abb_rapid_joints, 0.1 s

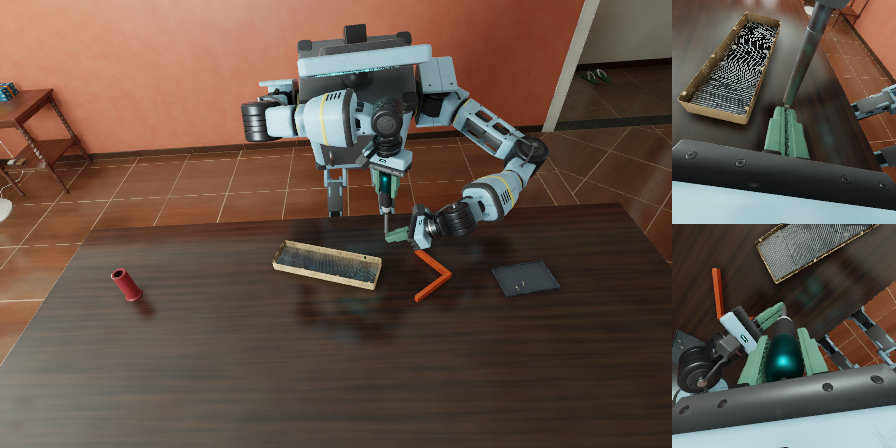R joints 145 3 -90 83 -68 93 114, 463 59 248, 1 0 -100, -54 -84 0, 34. L joints 100 47 -81 101 -51 56 -73, 466 73 73, -23 -83 -50, -96 27 0, 2. Torso joints 328. Base. Camera 1240 -22 887, -72 -5 -69, 0 100 -8
T_ROB_R: MoveAbsJ [144.9,2.9,-90.5,83.2,-68.2,93.4,113.6], vmax, fine, tool0;
T_ROB_R: g_MoveTo 34.0;
T_ROB_L: MoveAbsJ [99.7,46.9,-80.5,101.0,-50.6,55.6,-72.8], vmax, fine, tool0;
T_ROB_L: g_MoveTo 1.7;
Set_torso [327.8];
Set_base [0.0,0.0,0.0];

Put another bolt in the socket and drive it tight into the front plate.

T_ROB_R: MoveAbsJ [145.2,3.0,-91.5,83.9,-67.9,92.4,121.1], vmax, fine, tool0;
T_ROB_R: g_MoveTo 19.7;
T_ROB_L: g_MoveTo 0.0;
